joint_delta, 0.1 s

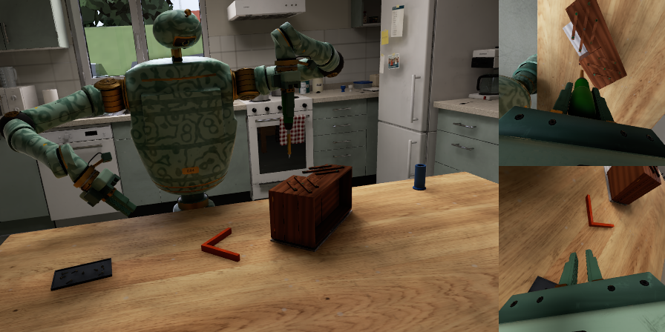R joints 79 60 -88 102 -81 62 -138, 464 -185 157, -1 67 -75, 54 63 56, 16. L joints 120 66 -89 119 -119 131 -83, 389 303 369, 0 -1 -100, 100 0 0, 35. Torso joints 319. Base. Camera 1479 -29 538, -94 18 -28, 20 98 -7

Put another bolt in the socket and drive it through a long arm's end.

R524490475494437526454500 L533577460485455535382490 B500500500
